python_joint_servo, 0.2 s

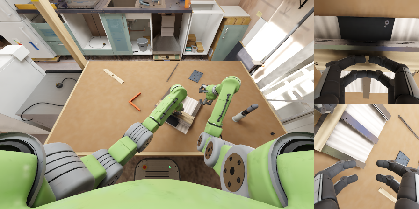R joints 23 25 -11 113 69 -137 37, 562 -322 902, 40 14 -91, 92 -2 40, 42, tips 18 -29 131, 18 29 131, -18 28 130, -18 -28 130. L joints -39 10 48 38 35 -109 -49, 494 -136 810, 9 -8 -99, 55 84 -1, 2, tips 18 10 130, 18 -8 131, -18 -6 129, -18 6 129. Torso joints 697. Base. Head 0 58. Camera 103 -2 1529, 53 0 -85, 0 -100 0
right.servo_j([0.396, 0.431, -0.184, 1.973, 1.208, -2.394, 0.642])
right.gripper.move(0.042)
right.move_thumb(0.018, -0.029, 0.131)
right.move_index(0.018, 0.029, 0.131)
right.move_middle(-0.018, 0.028, 0.130)
right.move_ring(-0.018, -0.028, 0.130)
left.servo_j([-0.678, 0.181, 0.840, 0.669, 0.609, -1.903, -0.858])
left.gripper.move(0.002)
left.move_thumb(0.018, 0.010, 0.130)
left.move_index(0.018, -0.008, 0.131)
left.move_middle(-0.018, -0.006, 0.129)
left.move_ring(-0.018, 0.006, 0.129)
torso.move(0.697)
base.move(0.000, 0.000, 0.000)
head.move(0.000, 1.011)

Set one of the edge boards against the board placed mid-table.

right.move_middle(-0.018, 0.029, 0.130)
right.move_ring(-0.018, -0.029, 0.130)
left.servo_j([-0.673, 0.176, 0.830, 0.673, 0.611, -1.885, -0.872])
left.gripper.move(0.000)
left.move_thumb(0.018, 0.003, 0.127)
left.move_index(0.018, 0.002, 0.124)
left.move_middle(-0.018, 0.002, 0.124)
left.move_ring(-0.018, -0.002, 0.125)
